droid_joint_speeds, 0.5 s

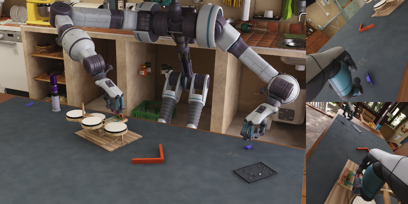R joints 133 53 -124 116 96 -30 -13, 634 -125 866, -1 0 -100, 38 93 -1, 4, tips 24 41 133, 27 76 135, 9 55 83. L joints 20 51 21 108 75 -77 -33, 572 528 819, 0 0 -100, -82 58 0, 12, tips 24 -35 134, 26 -81 135, 9 -54 93. Torso joints 411. Base. Camera 2037 650 1547, -86 -35 -37, -38 92 0

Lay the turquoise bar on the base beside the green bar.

[0.00, -0.03, -0.02, 0.01, -0.14, 0.03, 0.18, 0.99, 0.000, 0.000, 0.000, 0.000, 0.000, 0.000, 0.000, 0.000, 0.000, 0.00, 0.00, 0.00, 0.00, 0.00, 0.00, 0.00, 0.90, 0.000, 0.000, 0.000, 0.000, 0.000, 0.000, 0.000, 0.000, 0.000, 0.001, 0.000, 0.000, 0.000]
